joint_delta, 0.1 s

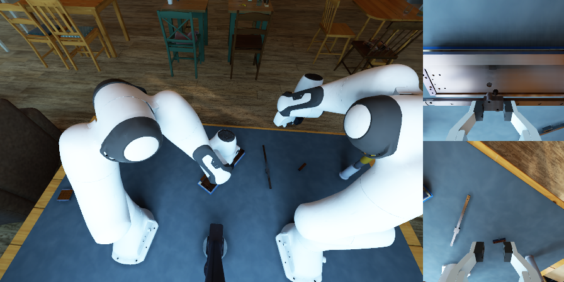R joints 0 7 2 132 1 40 -28, 580 -337 190, 0 2 -100, 50 -87 -2, 26. L joints 50 18 2 142 -2 19 -71, 348 -12 65, 0 0 -100, 83 -56 0, 26. Camera -87 7 904, 58 5 -81, 9 -100 0

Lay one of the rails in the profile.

R503503498496485500513500 L503525499495496480506474
